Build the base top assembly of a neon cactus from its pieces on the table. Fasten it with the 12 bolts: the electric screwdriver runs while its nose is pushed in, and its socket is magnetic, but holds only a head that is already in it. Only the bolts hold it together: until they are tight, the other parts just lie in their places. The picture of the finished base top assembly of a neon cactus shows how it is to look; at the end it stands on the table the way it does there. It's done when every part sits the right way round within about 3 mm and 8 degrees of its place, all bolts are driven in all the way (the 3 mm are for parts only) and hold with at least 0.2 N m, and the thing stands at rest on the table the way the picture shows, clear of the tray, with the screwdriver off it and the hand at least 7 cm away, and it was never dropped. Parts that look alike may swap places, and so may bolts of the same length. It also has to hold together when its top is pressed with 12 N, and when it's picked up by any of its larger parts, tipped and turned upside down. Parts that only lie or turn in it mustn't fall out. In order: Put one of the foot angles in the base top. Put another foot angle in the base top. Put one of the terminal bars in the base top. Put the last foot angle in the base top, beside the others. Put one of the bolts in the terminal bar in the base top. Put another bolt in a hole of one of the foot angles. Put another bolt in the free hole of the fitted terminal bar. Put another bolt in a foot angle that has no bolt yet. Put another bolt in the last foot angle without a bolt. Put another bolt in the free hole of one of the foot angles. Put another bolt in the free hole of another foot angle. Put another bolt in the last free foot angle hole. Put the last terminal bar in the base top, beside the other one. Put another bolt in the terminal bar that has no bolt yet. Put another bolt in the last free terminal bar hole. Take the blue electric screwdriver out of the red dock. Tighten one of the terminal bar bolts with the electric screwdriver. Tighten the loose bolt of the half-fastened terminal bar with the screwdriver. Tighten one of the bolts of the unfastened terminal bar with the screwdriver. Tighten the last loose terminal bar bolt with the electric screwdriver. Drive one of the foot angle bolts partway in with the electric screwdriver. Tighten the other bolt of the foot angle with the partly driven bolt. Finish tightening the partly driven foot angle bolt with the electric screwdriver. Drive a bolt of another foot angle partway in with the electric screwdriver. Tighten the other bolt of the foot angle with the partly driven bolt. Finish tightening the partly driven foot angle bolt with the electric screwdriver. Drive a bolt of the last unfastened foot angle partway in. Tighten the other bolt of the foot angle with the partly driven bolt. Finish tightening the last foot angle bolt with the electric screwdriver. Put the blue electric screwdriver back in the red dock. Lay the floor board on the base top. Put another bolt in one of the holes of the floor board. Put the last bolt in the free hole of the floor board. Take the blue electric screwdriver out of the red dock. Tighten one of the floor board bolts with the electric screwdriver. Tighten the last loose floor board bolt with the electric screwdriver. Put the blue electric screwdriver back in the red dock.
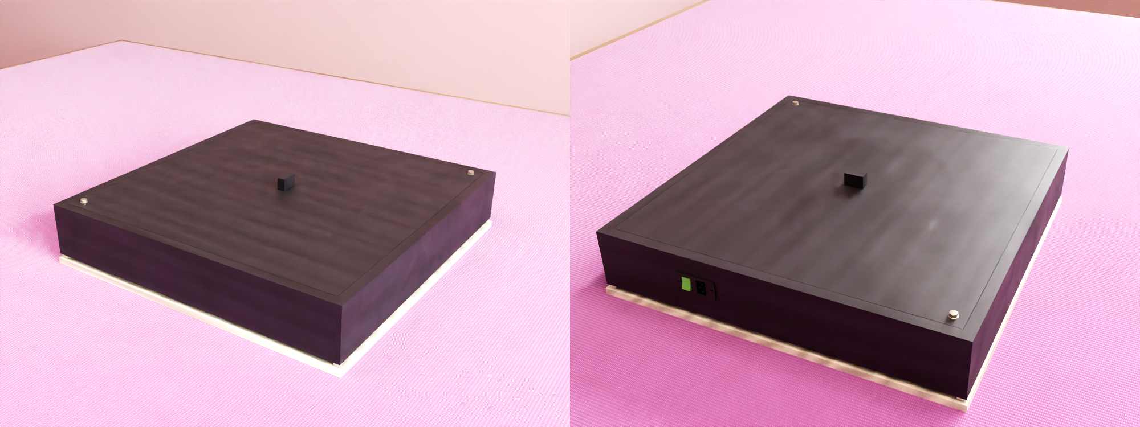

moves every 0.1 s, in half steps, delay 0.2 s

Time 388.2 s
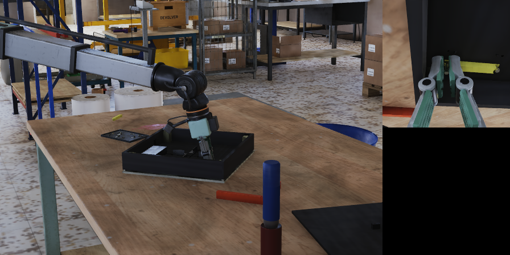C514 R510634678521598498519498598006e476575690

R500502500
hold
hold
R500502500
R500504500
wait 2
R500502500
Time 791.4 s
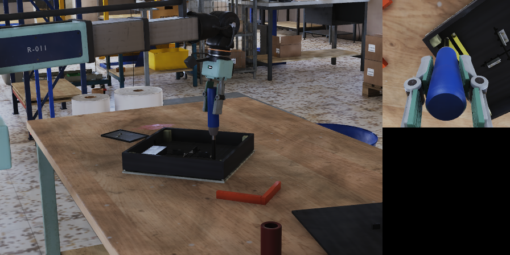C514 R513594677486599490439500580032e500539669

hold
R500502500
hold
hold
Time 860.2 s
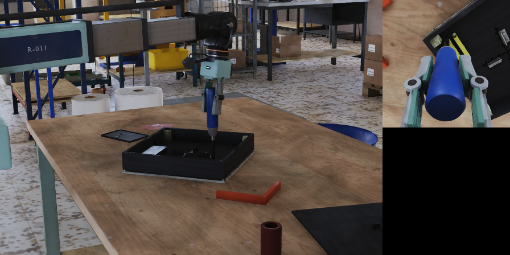C514 R512595677488599490440501580031e499539668

hold
hold
hold
hold
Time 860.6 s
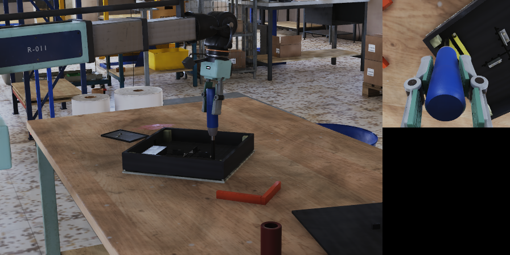C514 R512595677488599490440501580031e499539668

hold
hold
hold
hold
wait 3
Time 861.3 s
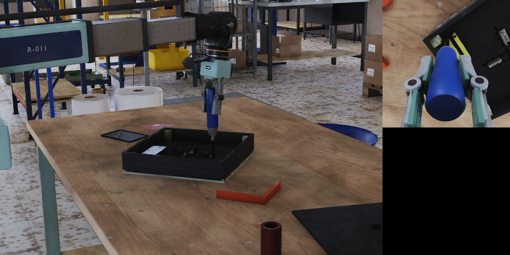C514 R512595677488599490440501580031e499539668

hold
hold
hold
hold
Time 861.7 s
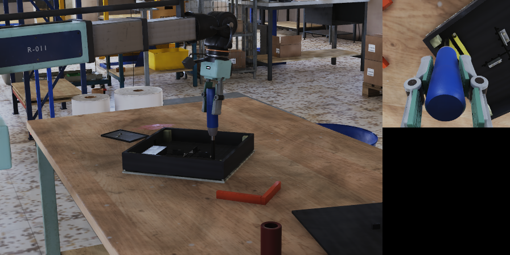C514 R512595677488599490440501580031e499539668

hold
hold
hold
hold
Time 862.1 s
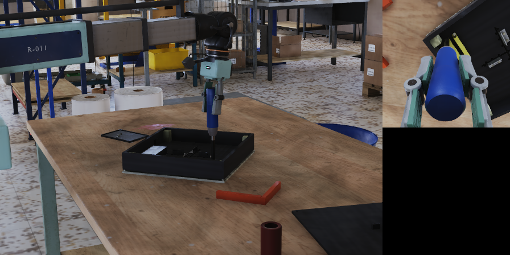C514 R512595677488599490440501580031e499539668

hold
hold
hold
hold
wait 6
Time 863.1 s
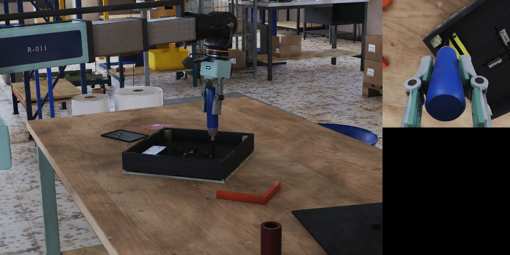C514 R512595677488599490440501580031e499539668

hold
hold
hold
hold
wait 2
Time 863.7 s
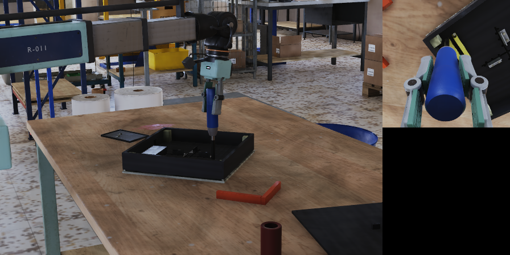C514 R512595677488599490440501580031e499539668

hold
hold
hold
hold
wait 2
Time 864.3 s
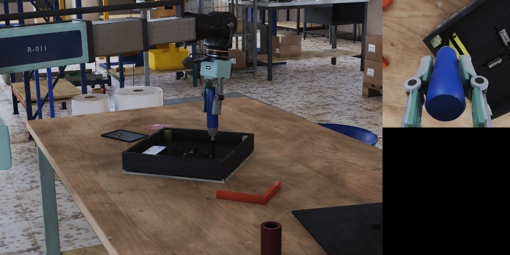C514 R512595677488599490440501580031e499539668

hold
hold
hold
hold
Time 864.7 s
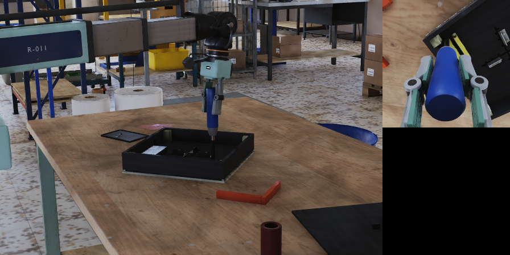C514 R512595677488599490440501580031e499539668

hold
hold
hold
hold
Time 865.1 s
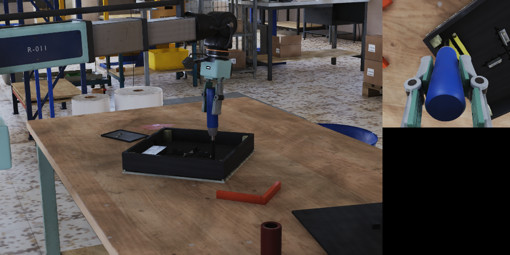C514 R512595677488599490440501580031e499539668

hold
hold
hold
hold
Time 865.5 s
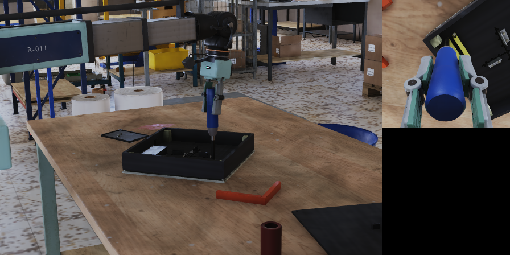C514 R512595677488599490440501580031e499539668

hold
hold
hold
hold
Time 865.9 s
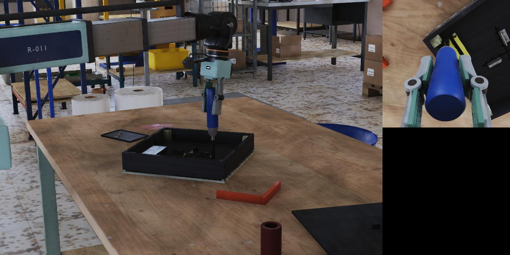C514 R512595677488599490440501580031e499539668

hold
hold
hold
hold
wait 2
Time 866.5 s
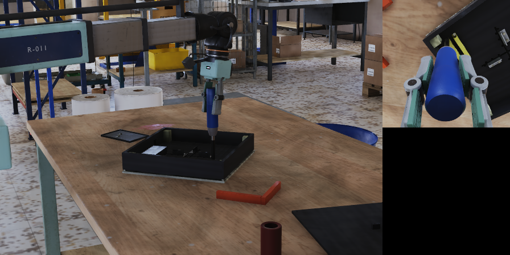C514 R512595677488599490440501580031e499539668

hold
hold
hold
hold
hold
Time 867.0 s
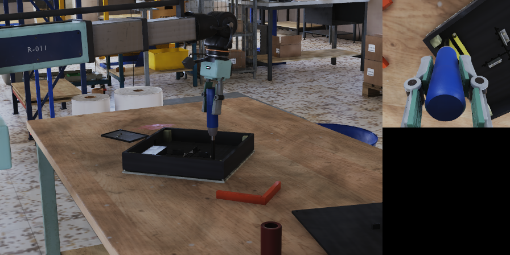C514 R512595677488599490440501580031e499539668

hold
hold
hold
hold
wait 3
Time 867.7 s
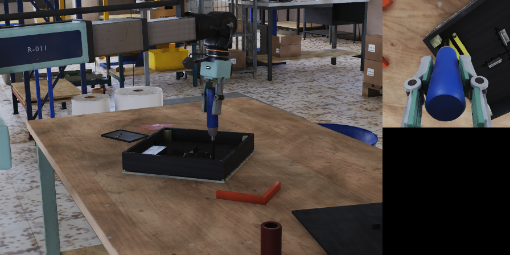C514 R512595677488599490440501580031e499539668

hold
hold
hold
hold
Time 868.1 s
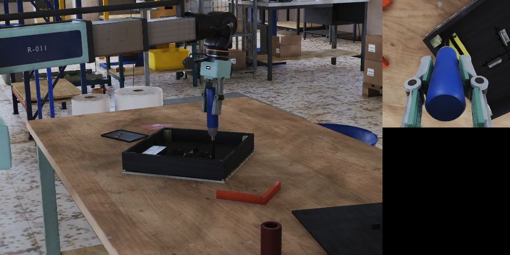C514 R512595677488599490440501580031e499539668

hold
hold
hold
hold
hold
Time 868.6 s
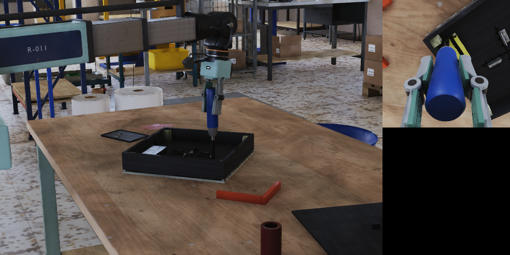C514 R512595677488599490440501580031e499539668

hold
hold
hold
hold
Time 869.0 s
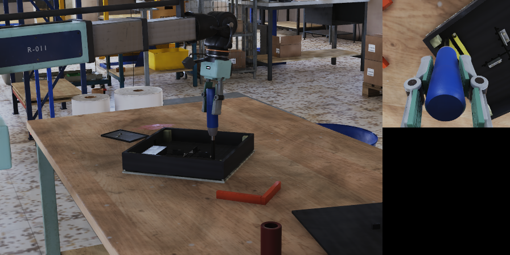C514 R512595677488599490440501580031e499539668

hold
hold
hold
hold
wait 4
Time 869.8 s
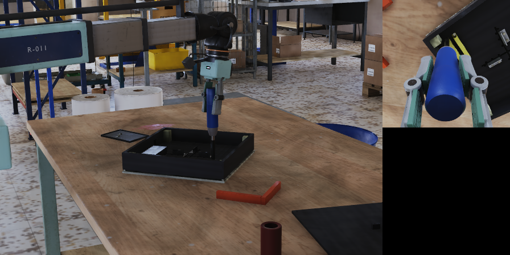C514 R512595677488599490440501580031e499539668

hold
hold
hold
hold
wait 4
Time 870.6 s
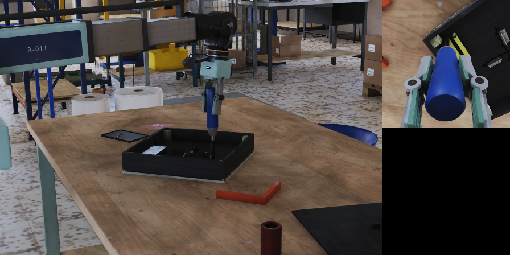C514 R512595677488599490440501580031e499539668

hold
R502498501
hold
R503500502
hold
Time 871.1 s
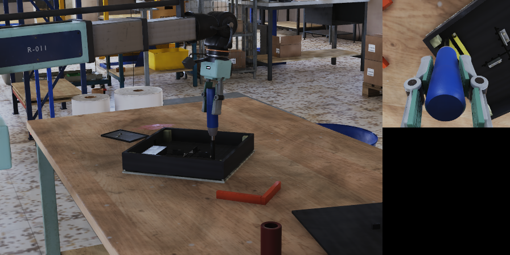C514 R512595677488599490440501580031e499539668

hold
hold
hold
hold
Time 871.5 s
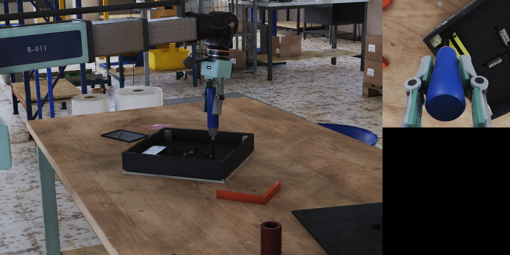C514 R512595677488599490440501580031e499539669

hold
hold
hold
hold
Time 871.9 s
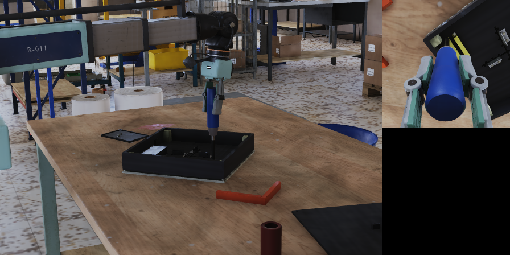C514 R512595677488599490440501580031e500539669

hold
hold
hold
hold
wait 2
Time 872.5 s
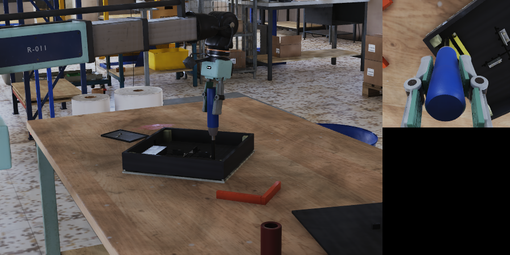C514 R512595677488599490440501580031e500539669

R501498503
hold
R501500503
hold
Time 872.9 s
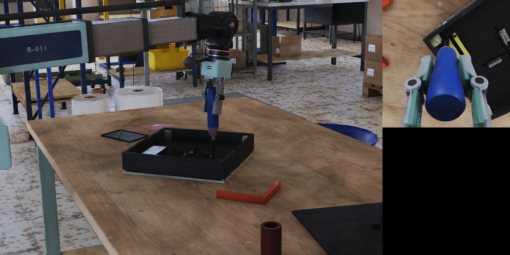C514 R513595677488599490440501580031e499539669

hold
hold
hold
hold
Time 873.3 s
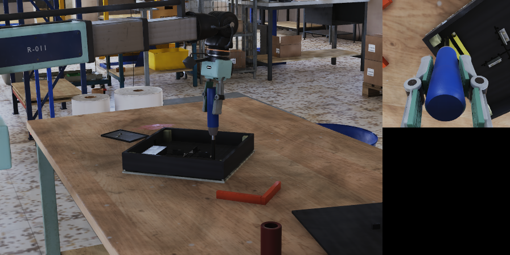C514 R512595677488599490440501580031e499539669

hold
hold
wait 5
R502498501
R503498499
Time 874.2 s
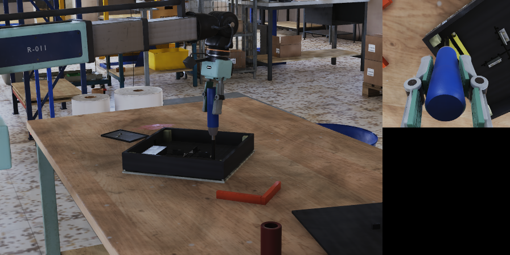C514 R512595677488599490440501580031e500539669

R503500499
hold
hold
hold
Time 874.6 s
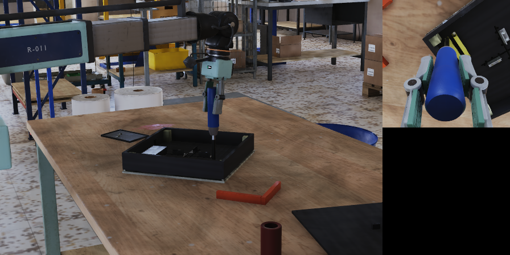C514 R513594677488599490440500580031e500539669

hold
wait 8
R500502500
R500504500
R500506500
